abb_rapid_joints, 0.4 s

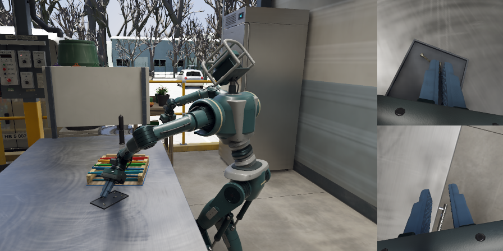R joints 103 21 -118 71 -91 63 65, 637 -156 917, 36 -10 -93, -22 -97 1, 24. L joints 62 75 -95 96 -139 94 137, 339 592 795, -18 74 -64, 97 23 0, 6. Torso joints 358. Base. Camera -654 1276 1387, 59 -78 -22, -80 -60 1
T_ROB_R: MoveAbsJ [103.2,20.8,-118.2,70.8,-91.0,62.6,64.9], vmax, fine, tool0;
T_ROB_R: g_MoveTo 24.1;
T_ROB_L: MoveAbsJ [61.8,75.5,-94.7,96.2,-138.9,94.2,137.1], vmax, fine, tool0;
T_ROB_L: g_MoveTo 6.0;
Set_torso [358.4];
Set_base [0.0,0.0,0.0];

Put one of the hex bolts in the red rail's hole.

T_ROB_L: MoveAbsJ [67.4,75.6,-87.9,97.0,-130.5,97.8,134.0], vmax, fine, tool0;
T_ROB_L: g_MoveTo 3.3;
Set_base [0.1,0.1,0.0];
